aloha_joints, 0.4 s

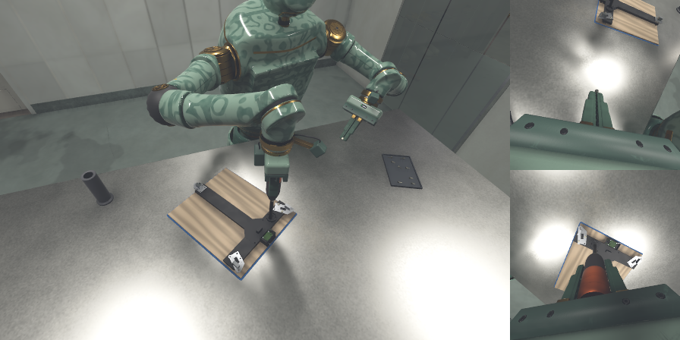R joints 120 49 -84 87 145 -132 27, 594 -309 170, 0 -1 -100, 86 -50 0, 36. L joints 76 37 -50 123 109 -95 33, 491 44 96, 11 -62 -78, -95 -31 11, 2. Torso joints 142. Base. Camera 911 -542 643, -59 34 -73, 50 87 0
[1.320, 0.644, -0.873, 2.146, 1.899, -1.662, 0.572, 0.01, 2.098, 0.859, -1.467, 1.516, 2.530, -2.311, 0.479, 0.32, 0.142, 0.000, 0.000, 0.000]

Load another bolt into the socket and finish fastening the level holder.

[1.249, 0.608, -0.824, 2.180, 1.871, -1.645, 0.371, 0.00, 2.091, 0.861, -1.465, 1.516, 2.525, -2.307, 0.474, 0.23, 0.142, 0.000, 0.000, 0.000]
